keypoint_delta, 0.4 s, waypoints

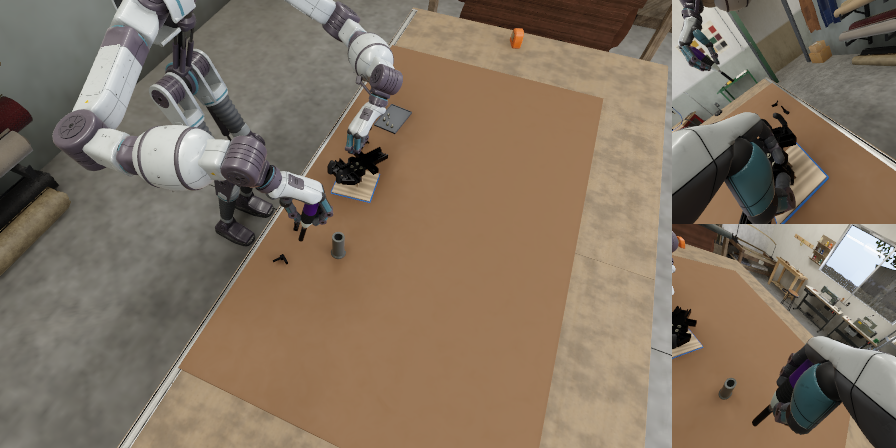R -79 940 717, 1 100 0, 100 -1 1, 25, tips 21 38 152, 33 83 154, 9 83 153. L 72 1164 1182, -5 100 -5, 52 7 85, 7, tips 24 -38 133, 27 -78 135, 9 -54 92. Base. Camera 2033, 0 80 59, 100 0 0

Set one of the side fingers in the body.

R500499500515499501485500500t502523492i498490497m500487495 L499438500503501504498501496t500502500i500499500 B500500500
